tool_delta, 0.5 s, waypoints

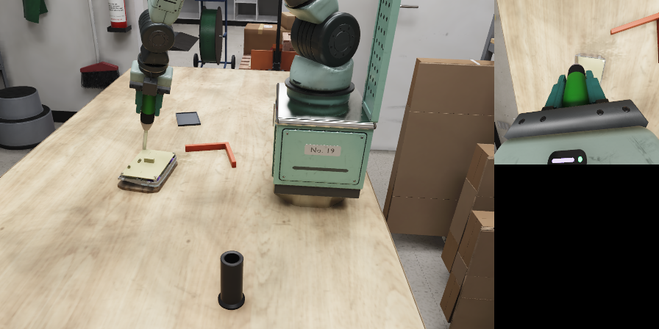R -242 383 1002, -22 92 31, 97 19 13, 36. Camera 563, 1 47 88, 100 -3 0

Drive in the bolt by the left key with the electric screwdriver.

R486505474504505500490
